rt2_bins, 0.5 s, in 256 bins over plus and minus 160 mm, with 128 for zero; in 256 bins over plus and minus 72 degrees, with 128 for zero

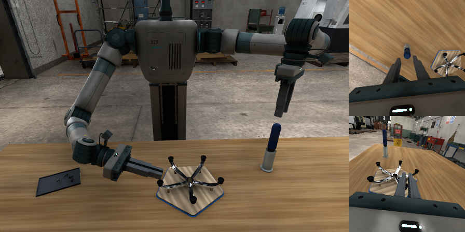R 654 -27 102, 18 95 -25, 98 -18 0, 8. L 533 405 264, 0 0 -100, 71 -71 0, 40. Camera 1173 22 586, -89 1 -46, 2 100 -1

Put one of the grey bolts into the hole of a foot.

0 128 127 118 128 128 128 255 128 128 128 128 128 128 175
